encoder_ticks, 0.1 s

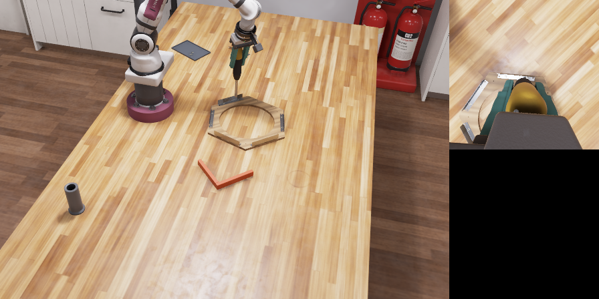R joints -11 17 114 -1 69 -148, 293 123 175, -19 22 -96, 76 65 0, 31. Camera 603 -1361 1107, -17 73 -66, 97 25 2
1917,2239,3347,2031,2833,360,31

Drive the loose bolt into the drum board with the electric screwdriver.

1918,2239,3346,2030,2834,360,0
